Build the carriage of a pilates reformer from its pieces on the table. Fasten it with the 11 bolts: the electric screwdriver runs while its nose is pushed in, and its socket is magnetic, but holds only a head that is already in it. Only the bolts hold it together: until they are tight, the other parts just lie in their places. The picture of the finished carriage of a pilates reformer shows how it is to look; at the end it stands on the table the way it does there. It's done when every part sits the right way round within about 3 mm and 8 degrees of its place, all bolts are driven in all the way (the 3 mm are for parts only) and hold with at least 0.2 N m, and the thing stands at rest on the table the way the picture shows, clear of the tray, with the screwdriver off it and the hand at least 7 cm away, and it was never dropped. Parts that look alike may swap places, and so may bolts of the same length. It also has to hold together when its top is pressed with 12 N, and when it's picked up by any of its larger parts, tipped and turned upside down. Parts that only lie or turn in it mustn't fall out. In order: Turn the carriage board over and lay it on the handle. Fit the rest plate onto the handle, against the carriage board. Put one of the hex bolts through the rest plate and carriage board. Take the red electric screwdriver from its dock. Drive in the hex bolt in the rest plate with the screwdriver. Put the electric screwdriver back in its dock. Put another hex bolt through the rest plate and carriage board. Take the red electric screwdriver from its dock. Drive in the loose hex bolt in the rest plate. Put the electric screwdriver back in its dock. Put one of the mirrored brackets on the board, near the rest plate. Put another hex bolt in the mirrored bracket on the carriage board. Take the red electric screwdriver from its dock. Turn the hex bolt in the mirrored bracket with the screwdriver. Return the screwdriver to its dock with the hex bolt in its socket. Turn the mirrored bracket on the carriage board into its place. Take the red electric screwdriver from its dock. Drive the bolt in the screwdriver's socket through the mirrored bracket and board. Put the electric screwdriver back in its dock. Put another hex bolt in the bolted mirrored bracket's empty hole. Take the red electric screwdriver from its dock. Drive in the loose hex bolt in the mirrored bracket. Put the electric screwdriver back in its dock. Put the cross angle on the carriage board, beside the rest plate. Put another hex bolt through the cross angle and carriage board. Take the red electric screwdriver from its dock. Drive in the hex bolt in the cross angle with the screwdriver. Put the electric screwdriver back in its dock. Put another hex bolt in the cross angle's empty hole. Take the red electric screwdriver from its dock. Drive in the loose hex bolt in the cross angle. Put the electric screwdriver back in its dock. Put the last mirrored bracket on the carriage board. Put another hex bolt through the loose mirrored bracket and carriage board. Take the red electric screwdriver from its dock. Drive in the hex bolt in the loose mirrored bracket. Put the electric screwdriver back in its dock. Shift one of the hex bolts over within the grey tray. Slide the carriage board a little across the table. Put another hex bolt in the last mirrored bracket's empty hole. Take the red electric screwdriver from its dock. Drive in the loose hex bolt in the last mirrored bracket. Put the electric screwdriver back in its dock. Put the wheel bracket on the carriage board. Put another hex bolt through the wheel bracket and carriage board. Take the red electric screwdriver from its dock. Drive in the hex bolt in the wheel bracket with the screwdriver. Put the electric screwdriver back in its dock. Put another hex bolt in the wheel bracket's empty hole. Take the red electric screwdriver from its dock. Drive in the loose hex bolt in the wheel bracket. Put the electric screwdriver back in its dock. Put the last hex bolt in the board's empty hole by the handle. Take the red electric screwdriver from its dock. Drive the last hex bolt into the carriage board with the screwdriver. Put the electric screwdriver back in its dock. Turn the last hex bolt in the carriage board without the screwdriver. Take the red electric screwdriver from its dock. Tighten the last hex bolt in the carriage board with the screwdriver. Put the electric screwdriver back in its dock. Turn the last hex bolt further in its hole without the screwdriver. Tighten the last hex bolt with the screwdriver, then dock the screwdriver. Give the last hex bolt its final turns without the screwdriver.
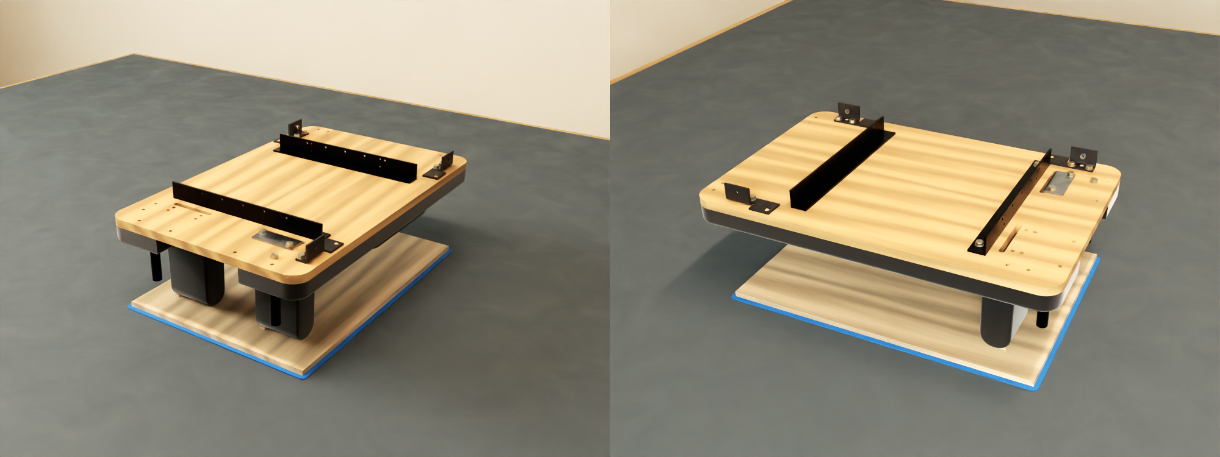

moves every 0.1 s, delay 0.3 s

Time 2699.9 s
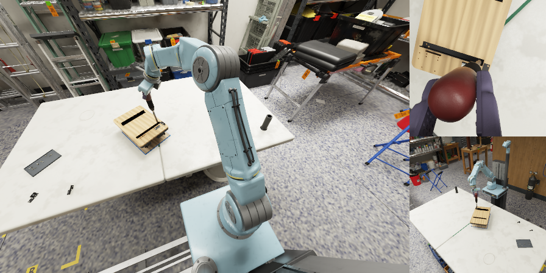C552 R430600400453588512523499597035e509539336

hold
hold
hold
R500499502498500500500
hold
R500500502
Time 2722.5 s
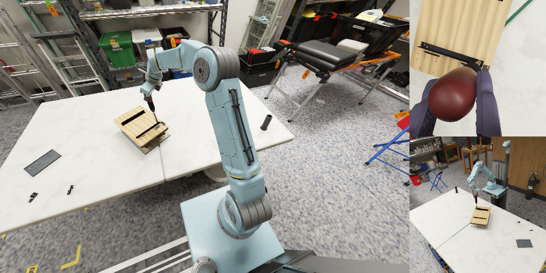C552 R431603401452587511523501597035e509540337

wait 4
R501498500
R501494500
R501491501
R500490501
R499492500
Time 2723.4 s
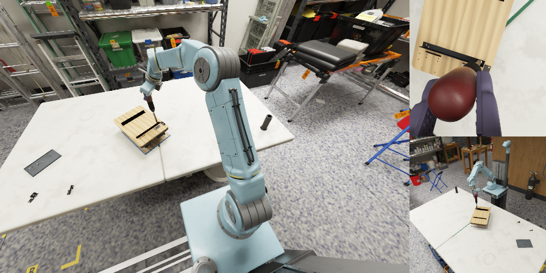C552 R431603401451587510523502597035e509540337

Re501503500
hold
hold
hold
hold
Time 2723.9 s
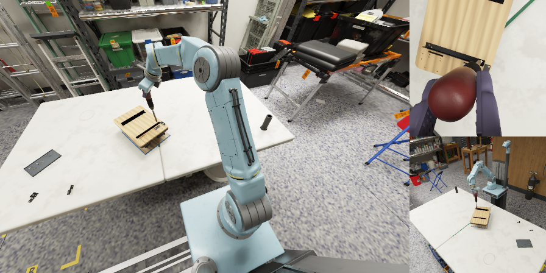C552 R431598401451587510523501597035e509540337

hold
hold
hold
hold
hold
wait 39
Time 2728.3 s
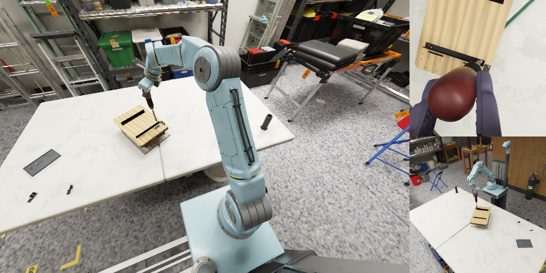C552 R431598401451587510523501597035e509540337

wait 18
R500494500
R501488500
R509483500501497499500
R519481501502494497500
R532485502502490496500
R543493501502485495500
R551499501503483494500
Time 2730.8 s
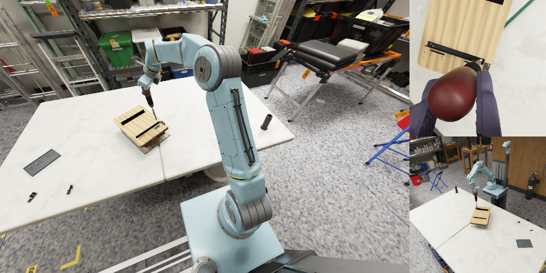C552 R432594401452587510521501598035e510539336

R553499501503482493500
R552499499502481493500e527495500
R553499499501481494500
R554499499501481495500
R554500499501481495500
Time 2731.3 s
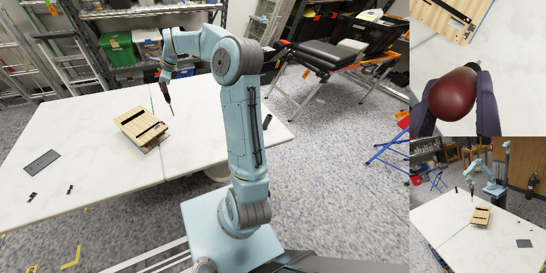C552 R455590401459591503494494600035e522534334

R554501499501481495500
R554499499500480495500
R554499500499480495500
R555500502499481496500
R555501503499481497500e522504503
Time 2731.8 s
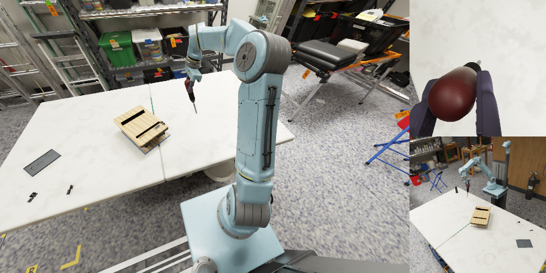C552 R484590401470595493459494591035e535532332

R556500502499480497500
R555500502498480497500
R553501502497480497500
R554501503497480498500
R555500503497481498500
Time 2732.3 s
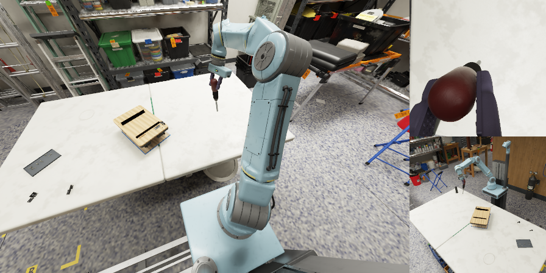C552 R514590401481597482428499570035e546533332

R556498502496481498500e519510507
R555498503496480499500
R554499503496480500500
R554500502495481500500
R554501501494481500500
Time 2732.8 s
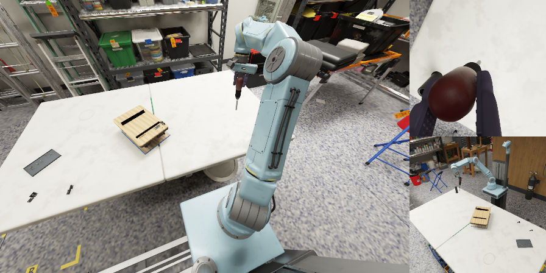C552 R543590402493596472408505539035e556538336

R554502501494481500500
R553501501494481501500
R552500501494481501500
R549500502494483501500
R543499501494485501500
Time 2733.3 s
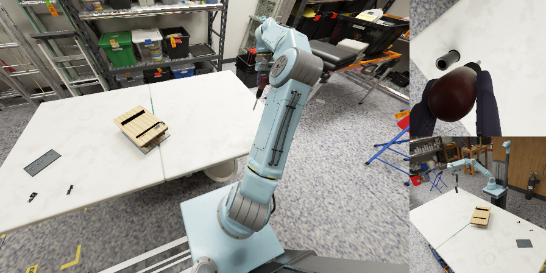C552 R573590403504592462400505503035e563545341

R534500501495488501500
R525503502497492501500
R514505502498495500500
R505506501
R500504500
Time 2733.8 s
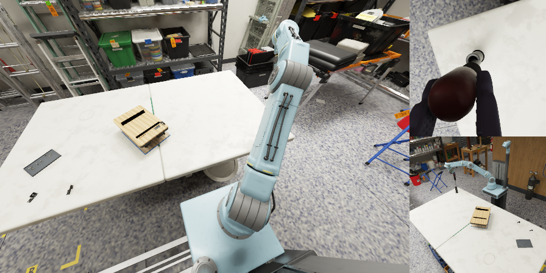C552 R597590403513588455404501473035e567555349

R501503499
hold
hold
hold
hold
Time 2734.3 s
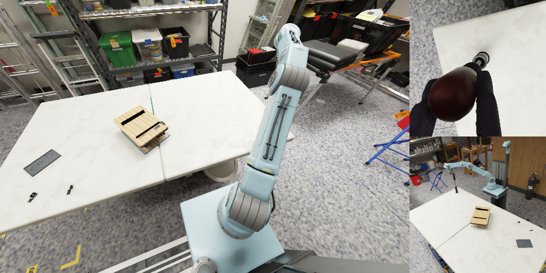C552 R601593404515587454405500469035e569557350

hold
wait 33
R500502500
R499509502
R499518502e509504499
R500527501
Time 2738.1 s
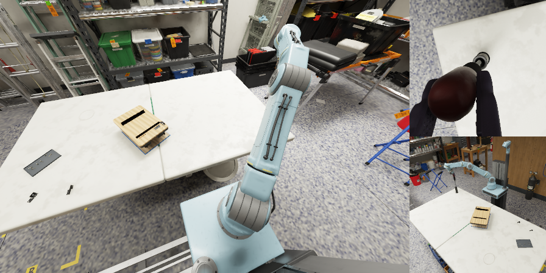C552 R601594404515588454405500469035e569557350

R501533500
R499537500
R499537501
R500532500
R501524500
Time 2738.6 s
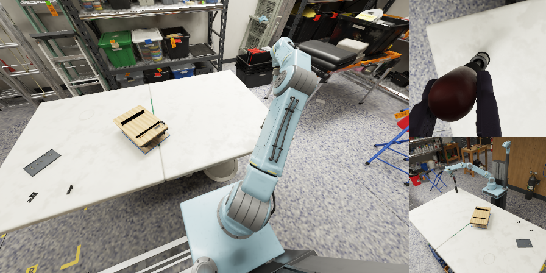C552 R601607404515587454405500469035e573559349

R501515499
R501508500
hold
R500500500
hold
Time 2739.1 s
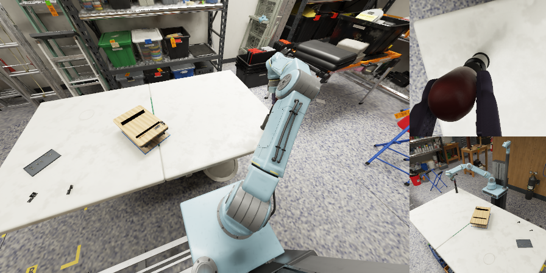C552 R602621404515588454405500469035e578562349

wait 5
R500501500
R499503499
R499504500
R500503501
hold
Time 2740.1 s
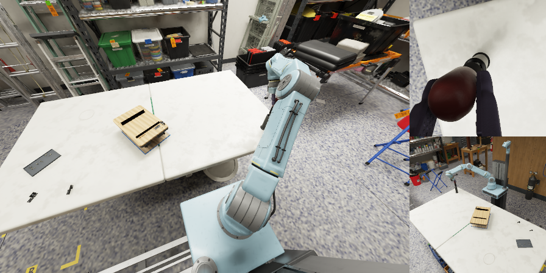C552 R602622404515588454405500469035e578563349

R500501500
hold
R500501500
R499501500
R499501500e503502500
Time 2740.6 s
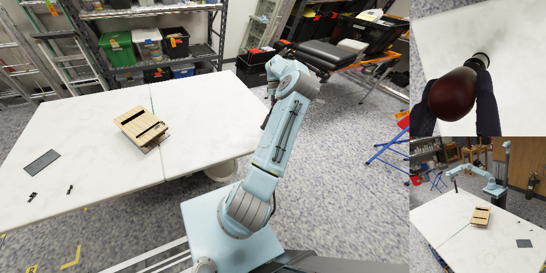C552 R602624404515588454405500469035e578563349

R500501500
R500501500
R499501500
R499500500
R499500500
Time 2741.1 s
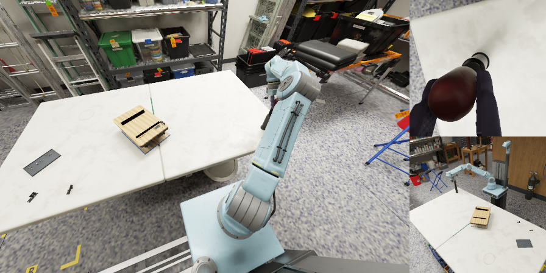C552 R602625404515588454405500469035e579564349

hold
R500501500
R500502500
R500499500500500500500
hold
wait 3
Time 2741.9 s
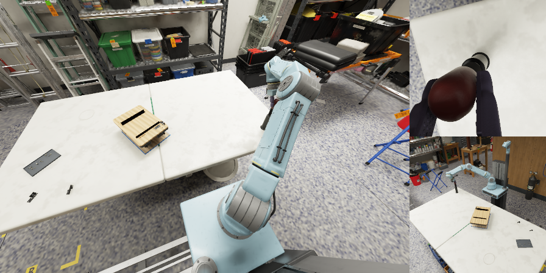C552 R601625404516587454405501469035e579564349

hold
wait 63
R499500499500500500514
R499500499499500500512
hold
hold
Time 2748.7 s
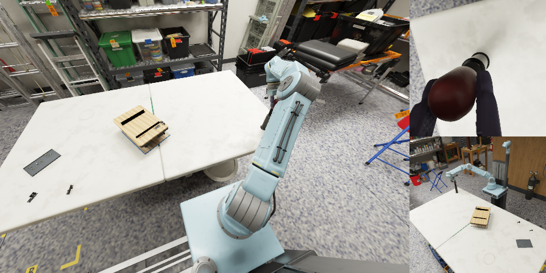C552 R601625404516588454405501469034e579564349

hold
R499500500
R498500499
R497498499
R498495500
R499490501
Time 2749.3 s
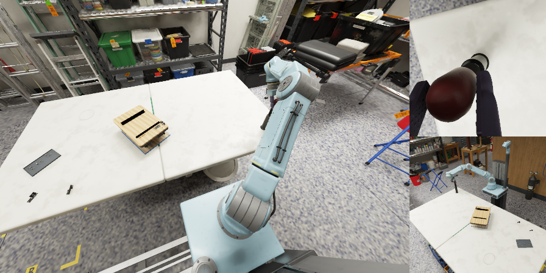C552 R601625404516587453405500469047e579564349

R499484500
R499478500
R500475500
R501476501
R500477500
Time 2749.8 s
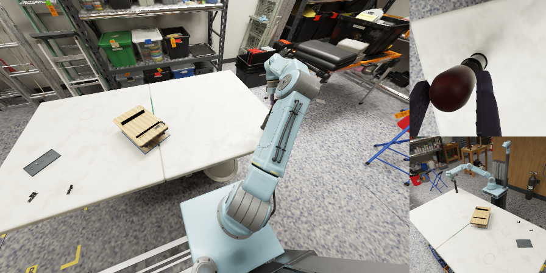C552 R600621404516587454405500469047e577562349

R497481499501500500500
R490487499501501500464
R478494500502502500500
R465499501503502500500e494488493
R457504499503503499500
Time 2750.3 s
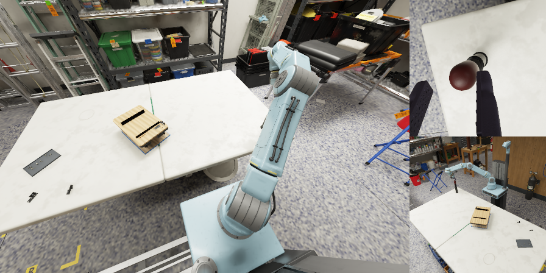C552 R600608404516588454405501469047e573558348

R451507498504505499500
R447505498505505499500
R446503498505505500500e489488495
R447505499504505500500
R451506500504505500500
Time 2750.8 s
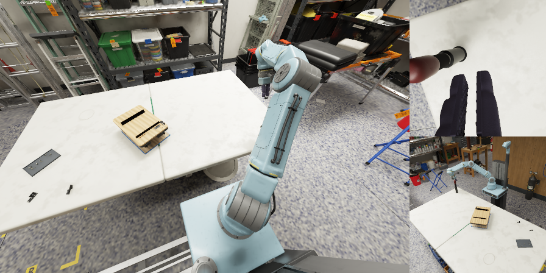C552 R580609404514590458403503474010e569551345

R448506500505505500500
R446505499505505500500e486497502
R447505498504505499500
R448506498504505500500
R447505498505505500500
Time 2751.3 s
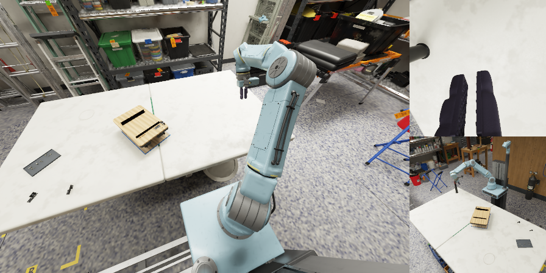C552 R551612404511593465401506484011e561546344

R449506498505505500500e482501506
R447509498504505500500
R447510498504505500500
R447508499505505501500
R447506500505505501500e476507509
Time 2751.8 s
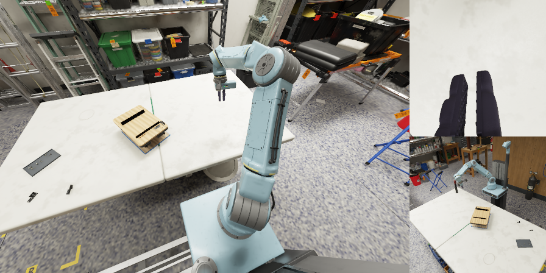C552 R522614403509596472400508494011e551546346

R445505501504505500500
R444505500504505500500
R444505499505505501500
R445506500504505501500e468513508
R445506500504505501500
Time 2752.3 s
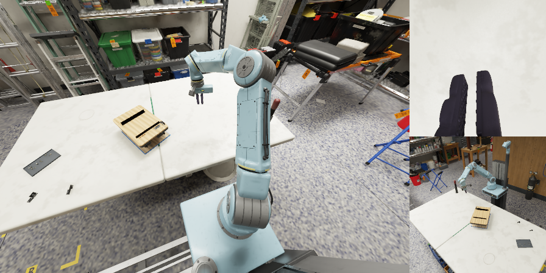C552 R492619402507598479400508505011e537549351

R446506501504505501500
R446505500505505501500
R447506500505506501500
R448506499504506501500e461521501
R447506499504505501500
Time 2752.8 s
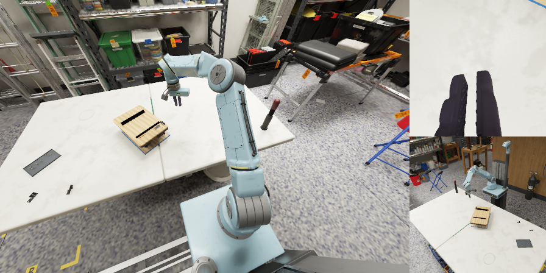C552 R461622403504599486401506515011e517556355

R446507499504505501500
R448507497504505501500
R453506497504504502500
R461505497504503501500
R470504498503503501500
